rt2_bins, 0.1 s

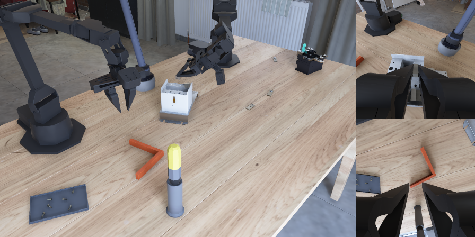R 350 -366 189, 10 2 -99, 23 97 5, 22. L 264 -41 155, -67 -41 -62, -52 86 -2, 7. Camera 1019 -832 664, -59 60 -54, 72 69 -1

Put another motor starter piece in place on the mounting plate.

0 128 128 128 128 128 128 169 128 128 127 128 129 128 255
